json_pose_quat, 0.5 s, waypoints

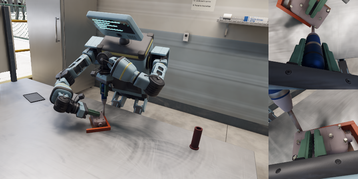R 499 11 52, -59 71 -37, 77 64 1, 7. L 444 19 165, 0 2 -100, -50 -87 -2, 33. Base. Camera 1410 498 603, -90 -28 -35, -33 94 10
{"right": {"position": [0.499, 0.011, 0.052], "rotation": [0.507, -0.347, -0.751, -0.241], "gripper": 0.007}, "left": {"position": [0.444, 0.019, 0.165], "rotation": [0.010, -0.966, 0.257, 0.001], "gripper": 0.033}, "base": [0.000, 0.000, 0.000]}

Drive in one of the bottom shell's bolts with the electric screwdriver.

{"right": {"position": [0.498, 0.011, 0.049], "rotation": [0.505, -0.350, -0.752, -0.240], "gripper": 0.000}, "left": {"position": [0.444, 0.017, 0.163], "rotation": [-0.002, -0.966, 0.257, -0.002], "gripper": 0.000}}
